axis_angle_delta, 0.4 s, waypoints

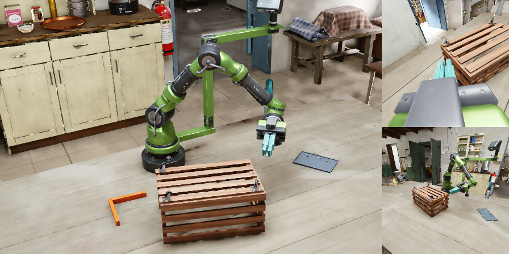R 389 216 190, 72 -64 -26, -66 -75 0, 6. Camera 1514 -548 981, -81 36 -46, 42 90 -4

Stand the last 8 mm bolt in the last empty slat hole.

position: 0.3 -5.4 0.8; rotation: -0.37 -0.32 -0.88 22.0; gripper: 0.0
